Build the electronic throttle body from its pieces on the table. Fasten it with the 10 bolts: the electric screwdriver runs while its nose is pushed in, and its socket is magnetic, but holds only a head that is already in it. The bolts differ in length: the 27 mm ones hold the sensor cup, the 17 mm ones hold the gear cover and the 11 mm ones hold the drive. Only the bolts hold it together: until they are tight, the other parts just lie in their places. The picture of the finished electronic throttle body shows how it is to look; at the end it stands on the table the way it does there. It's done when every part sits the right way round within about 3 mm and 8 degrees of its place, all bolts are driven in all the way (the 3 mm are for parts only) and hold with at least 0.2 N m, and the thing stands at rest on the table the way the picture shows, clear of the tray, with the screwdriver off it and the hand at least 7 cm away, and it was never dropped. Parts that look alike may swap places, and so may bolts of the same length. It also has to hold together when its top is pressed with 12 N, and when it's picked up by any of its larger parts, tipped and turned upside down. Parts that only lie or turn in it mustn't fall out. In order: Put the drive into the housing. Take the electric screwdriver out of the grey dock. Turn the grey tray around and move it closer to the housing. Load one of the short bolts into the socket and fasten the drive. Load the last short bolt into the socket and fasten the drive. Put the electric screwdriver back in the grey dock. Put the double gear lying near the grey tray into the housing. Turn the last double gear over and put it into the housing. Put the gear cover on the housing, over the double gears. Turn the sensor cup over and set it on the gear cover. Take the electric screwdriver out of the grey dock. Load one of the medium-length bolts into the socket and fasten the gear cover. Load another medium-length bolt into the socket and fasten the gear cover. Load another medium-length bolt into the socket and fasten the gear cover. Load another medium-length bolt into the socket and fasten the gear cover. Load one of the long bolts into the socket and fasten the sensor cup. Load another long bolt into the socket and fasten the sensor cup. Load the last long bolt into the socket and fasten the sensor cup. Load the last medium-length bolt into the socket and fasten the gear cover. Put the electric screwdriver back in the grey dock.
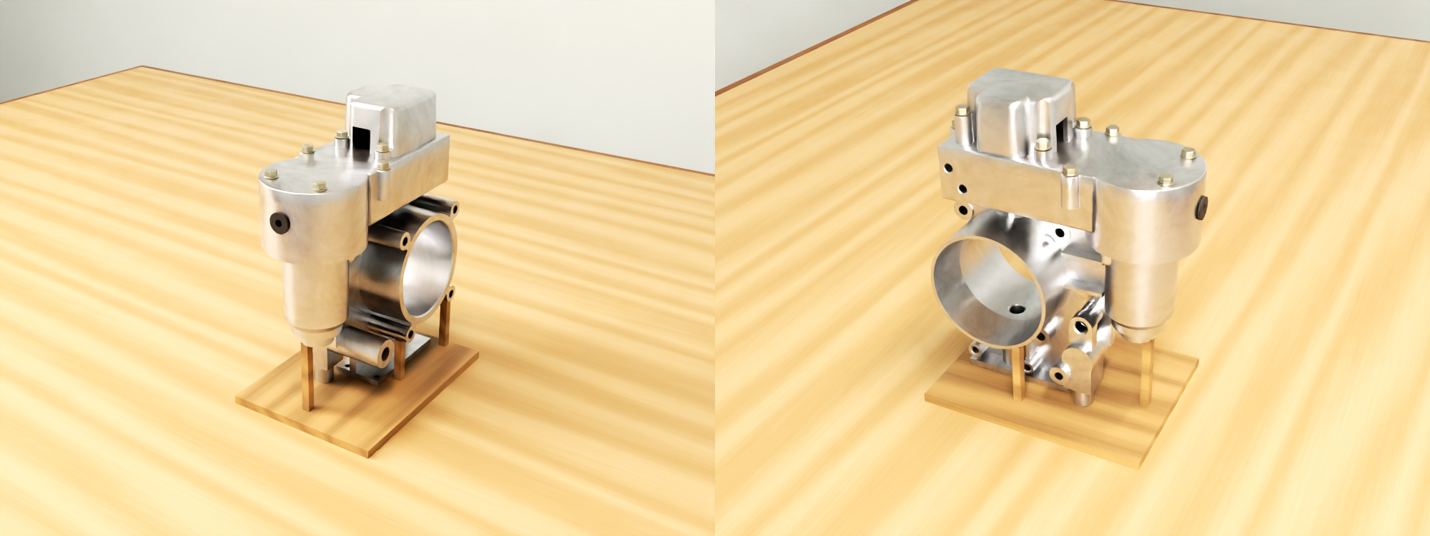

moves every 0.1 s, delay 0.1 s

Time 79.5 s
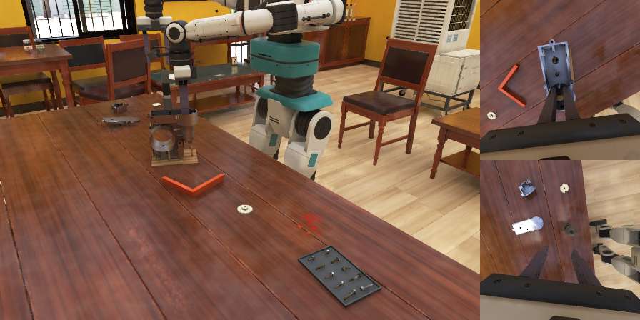C526 R419578618499600500597501525060e433507692 L455604533502600500482500598016e527526520

L500502499
L500502499
L500502499
hold
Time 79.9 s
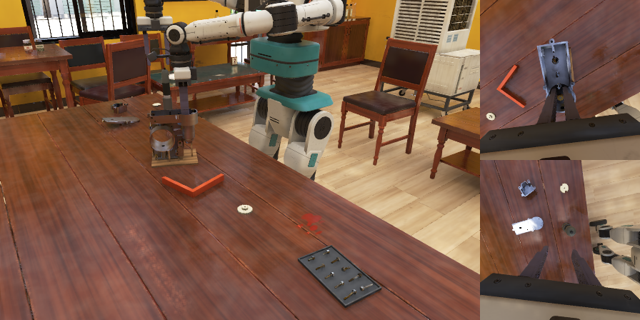C526 R419578618499600500597501525060e433507692 L455605533502600500482500598016e527526520

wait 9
L501503499500501500500
L500502500500505500500
L500502500500507500500
L500501500500501500500
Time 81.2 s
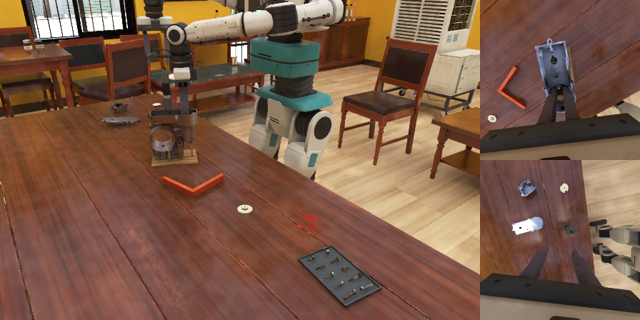C526 R419578618499600500597501525060e433507692 L455605534502600500487500599016e527526520

L501500500500494500500
L501500500500491500500
L501500499500492500500
L501500500500499500500
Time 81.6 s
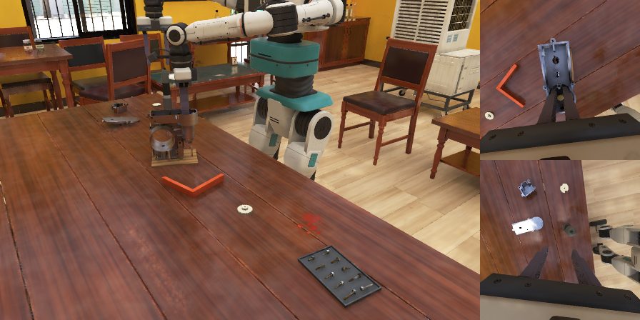C526 R419578618499600500597501525060e433507692 L455605533501600500479500598016e527526520

L501499500500505500500
L501499500500505500500
hold
hold
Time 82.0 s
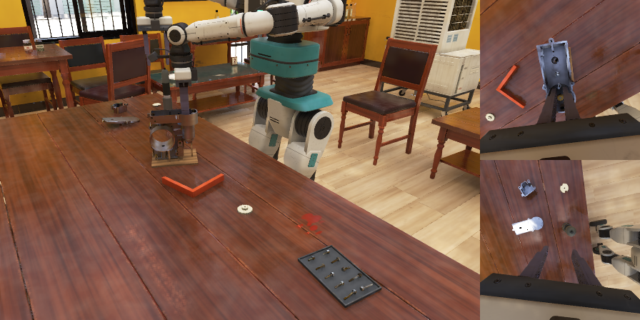C526 R419578618499600500597501525060e433507692 L455605534501600500483500599016e528526520

hold
hold
hold
hold
hold
hold
hold
hold
hold
hold
hold
hold
hold
hold
hold
L500498500
hold
hold
hold
hold
hold
hold
hold
L500498500
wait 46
L500499500500500500514
L500499500500500500506
hold
hold
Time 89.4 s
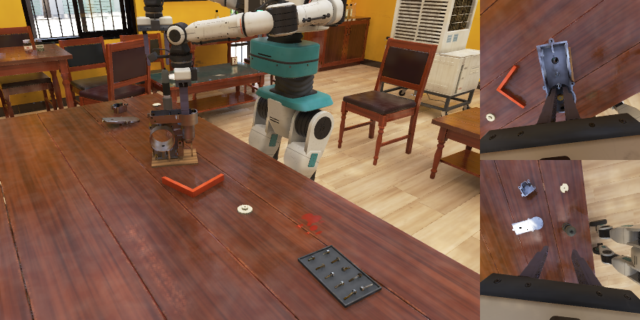C526 R419578618499600500597501525060e433507692 L455605533501600500483500599016e527526520

hold
L501501500
R500500500500500500503 L501501500
R500499503500497500500 L501498500
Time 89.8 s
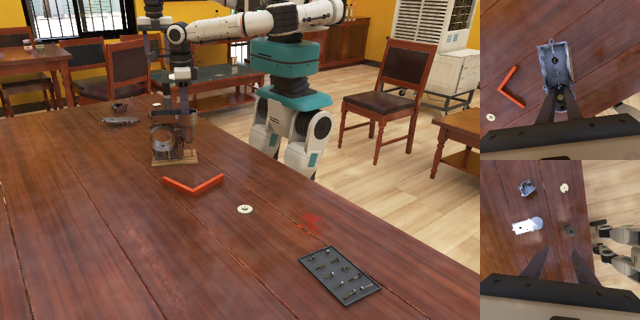C526 R419578618499600500597501525060e433507692 L455605533501600500483500599022e527526520

R501498508500492500497 L500493500
R503498515500484500500 L500483500
R504499521500477500493 L500474501
R504503524500474500500 L499468501
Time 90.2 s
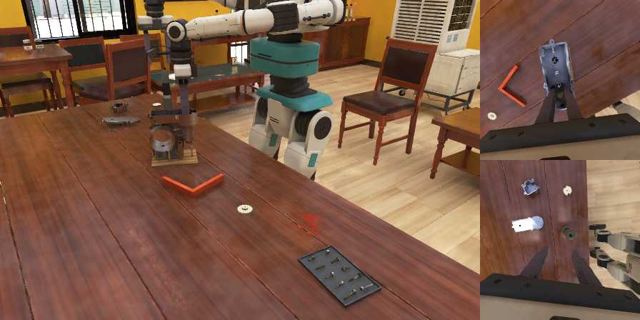C526 R420578622499600500592501538057e433508696 L455601533501600500483500599022e528525520

R505508523500475500500 L498467500500500501500
R504509517501482499500 L498474499
R502507510501489500500 L499483499
R501505505500495500500 L500491500
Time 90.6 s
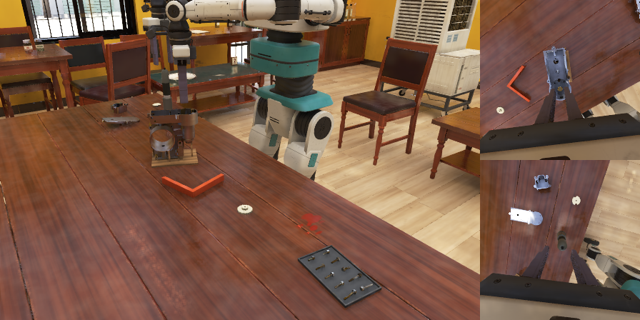C526 R422580631500600500574500568056e435511705 L454588534500600500483500599022e528518519

hold
L500500500
hold
hold
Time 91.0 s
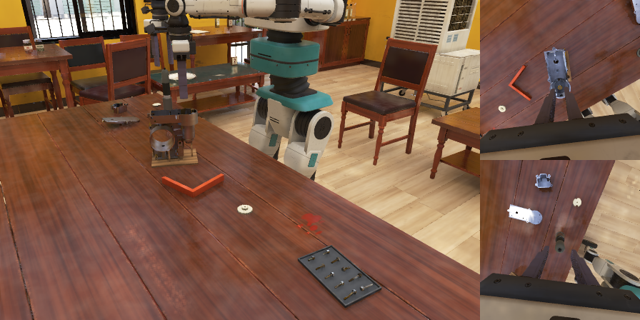C526 R422582632500600500571500571056e436512706 L454585534500600500483500599022e528517520

hold
hold
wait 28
R500504500
R500511501
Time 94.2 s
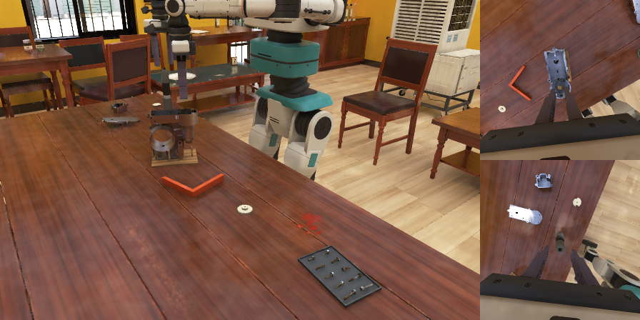C526 R422582632500600500571500571056e436512706 L454586534500600500483500599022e528517520

R499521501
R499529500
R500531500
R500530500e498507497
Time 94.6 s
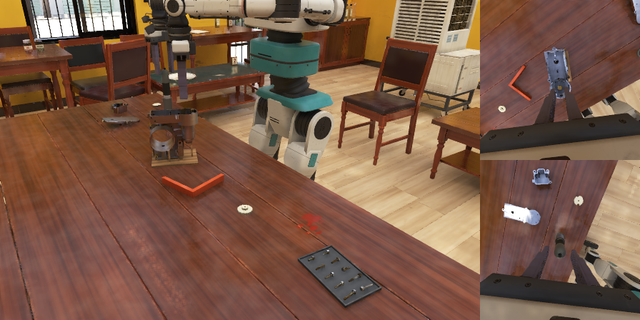C526 R422592632500600500571500571056e435515706 L454586534500600500483500599022e528517520

R500529501
R500529501
R500529500
R500528499
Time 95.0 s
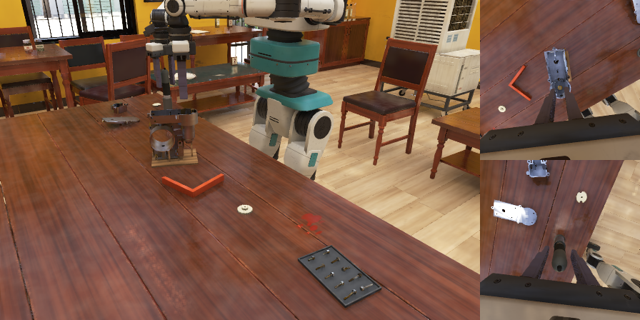C526 R422605633500600500571500571056e434519705 L454586534500600500483500599022e528517520

R500524499
R501517499
R501509500
R500503500
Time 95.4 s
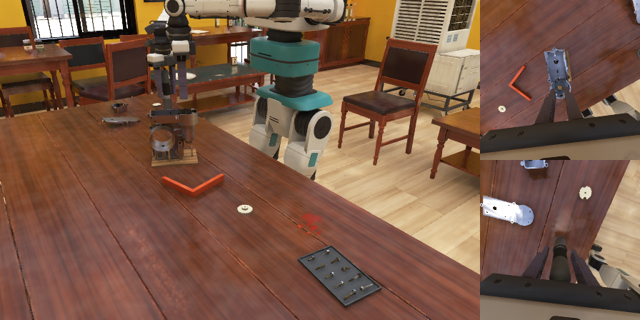C526 R422614632500600500571500571056e433523703 L454586534500600500483500599022e528517520

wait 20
R500500500500500500460
R500500500500500500460
R500500500500500500460
hold
hold
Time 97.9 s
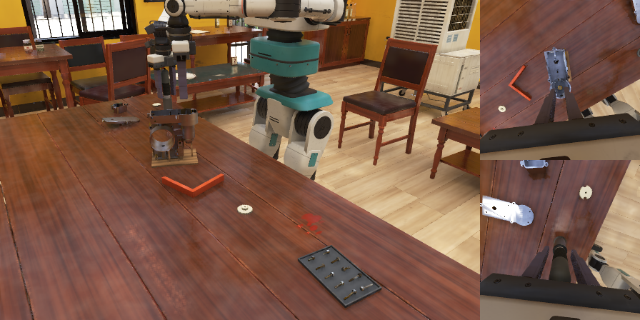C526 R422615632500600500571500571055e433523703 L454586534500600500483500599022e528517520

R500500500500500500467
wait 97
L500500500500500500504
R500497500 L503501497500498500500
R501492501 L508501492500494500515
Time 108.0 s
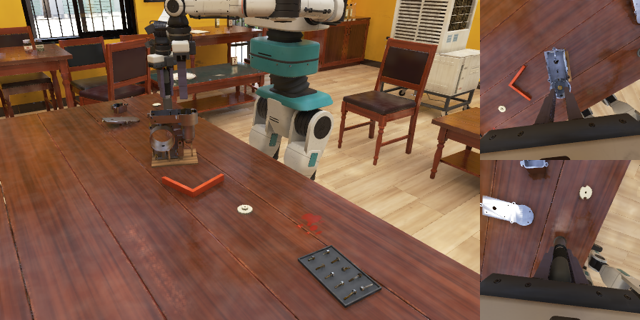C526 R422615632500600500571500571030e433523703 L454586533500600500483500598022e528517520

R501483501 L516501485500488500500
R501475499 L524501478500482500527
R500470499e501487502 L530502472500478500500
R499468499 L533502469500475500514
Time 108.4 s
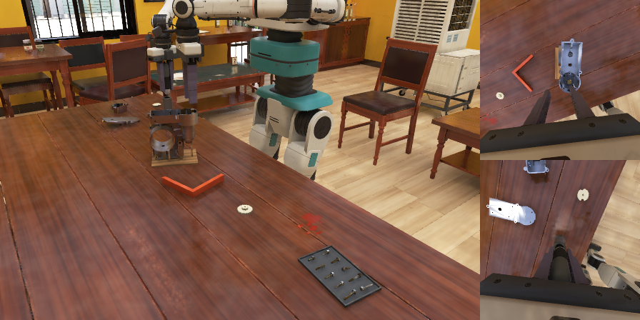C526 R422607632500600500571501571030e434521704 L463586525500600500462500592049e535517515

R500468500 L534503468500474500500
R501467501 L534505467500475500511
R501464501 L533507467500475499500
R501461501 L532511469500475499512
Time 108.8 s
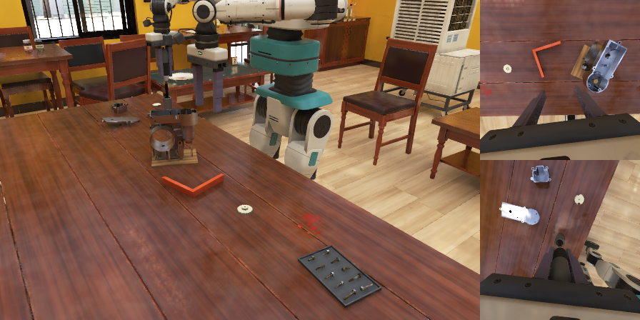C526 R422592632500600500571501571030e435516706 L477588511499600500429500571074e551517507

R500458500 L531516472500477500500
R499455499e503482497 L531519473500477500512
R499456498 L530521471500477500500
R500460498 L529521470500477499510
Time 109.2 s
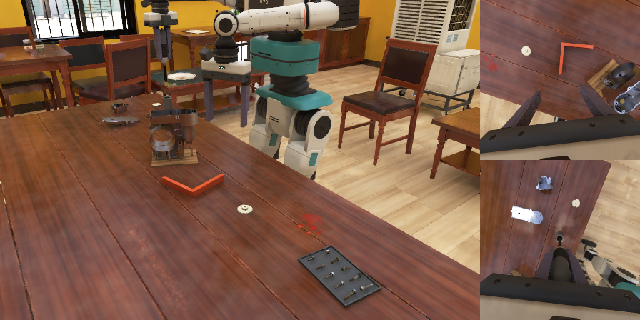C526 R422573632500600500571501571030e436509707 L491596498500600500408500540098e564521504

R500470498 L528520470500477500500
R499481500 L529521471500478500507
R500490500 L528521470500478500500
L527522469499477500500e513504500
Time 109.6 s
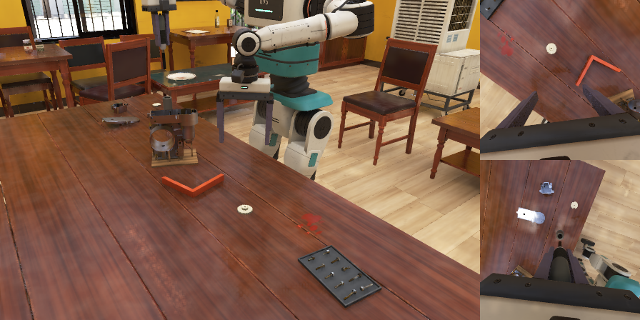C526 R422562632500600500571500571030e437505705 L503605484500600501400500506115e574525503

L527522469499477500500
L527521470500478500500
L527520472500480500500
L524517476499482500500
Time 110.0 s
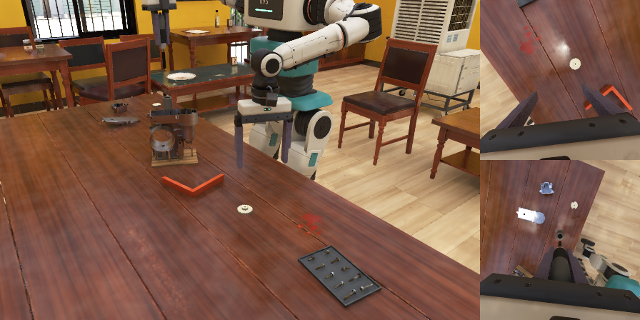C526 R422562632500600500571500571030e437504705 L515615470500600501404500471115e579527503

L517512483499487500500
L509507490500492500500
L504504495500496500500
hold
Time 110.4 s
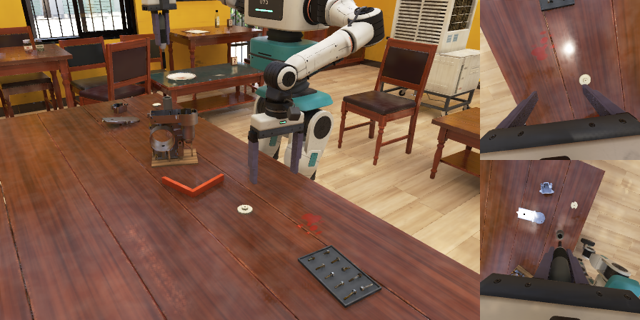C526 R422562632500600500571500571030e437504705 L521619463500600501411500455115e581530503

hold
hold
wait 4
R500499498500499500500 L502500500 B496500506
R500499493500498500500 L510500499500498500500 B487500517
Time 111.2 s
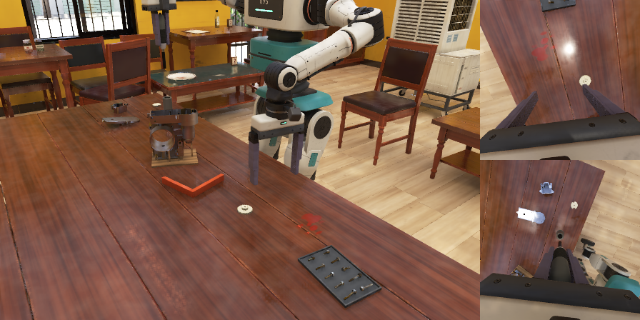C526 R422562632500600500571500571030e437504705 L521620463500600500411500454115e581530503

R503498485501497500500 L523500497500496500500 B476499532
R506497478500495501500 L533499496500495500500 B466499545
R507498475500494501500 L536499498500495500500 B458498555
R507499477500495501500 L533500500500495500500 B453497563
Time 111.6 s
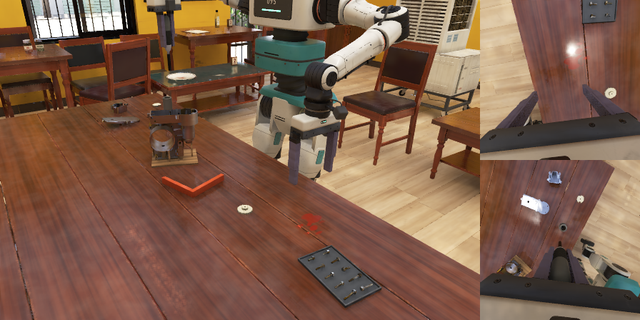C526 R431562620500600500560500580030e438503694 L553620466501600500418501442115e607529513

R507499482499496500500 L527500502500496500500 B449497569
R506499486499497500500 L520499503500497500500 B447497572
R505499491499498500500 L513499503500498500500 B447496571
L504500501 B450496567
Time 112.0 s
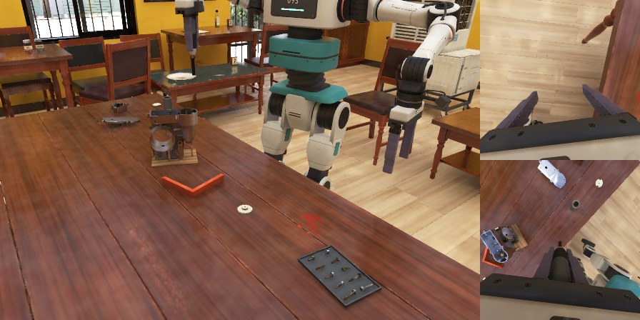C526 R459562601500600501536499593030e447502675 L618620487500600500437500423115e657528546

R496499504 L495500499 B455497561
R493500508500502500500 L487500496500502500500 B462498552
R490500512500504500500 L481500492500503500500 B471499540
R487500516500504500500 L474500488500504500500 B481500527
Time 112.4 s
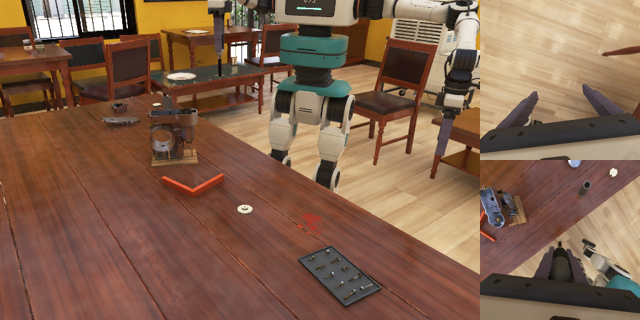C526 R483561598499600500518500598030e456502668 L660620515500600500452500412115e687528581

R483500518500505499500e493501523 L469500486500505499500 B491500513
R483500518501506499500 L468500486500506499500e479500481 B501500506
R487500514 L476500490 B511500509
R496500504 L493500496 B521500518
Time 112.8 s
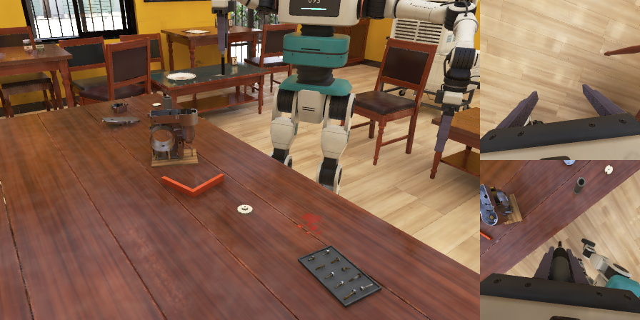C526 R483562605500600500520500598030e456503675 L658619518500600500450500413115e687529584

R505499493500499501500 L509503503501499500500 B529501528
R510499487500497501500 L517502507501497501500 B537501536
R510499487501496500500 L519501510500497501500 B545502543
R509499488500497500500 L517500511500497500500 B552502550
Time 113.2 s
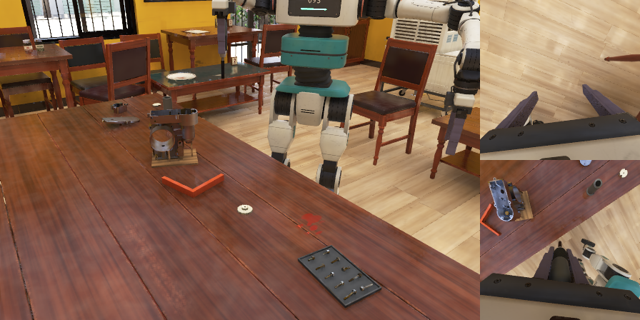C526 R485562585499600500511500599030e453503652 L667620514500600500459500409115e690529581

R509500489499497500500 L515501510500497500500 B557503555
R509500491500497500500 L513501510500497500500 B561504559
R508499494500498500500 L510500509500498500500 B564504562
R506499496 L508501507501498500500 B567504564
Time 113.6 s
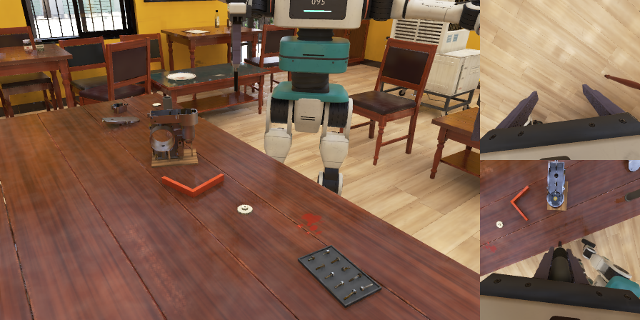C526 R498562541500600500490500599030e454502601 L692619511500600500479500402115e701528582

R504499497500499500500 L505500505 B568504565
R503499498500499500500 L503500503 B567504565
B564504563
R499499502 L499500499 B561504559
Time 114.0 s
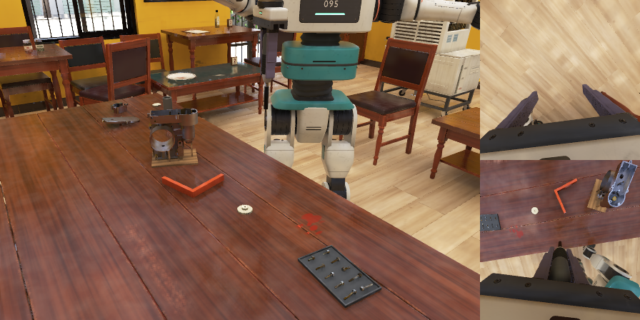C526 R521562496500600500468500595030e465502546 L716620509500600501501501400115e710528580

R496499503499501500500 L497500495500501500500 B557503554
R493499503500502500500 L495500491 B551502549
R491498503500502500500 L494499489500502500500 B545502543
R490498504500502500500 L494499488499503500500 B537501536
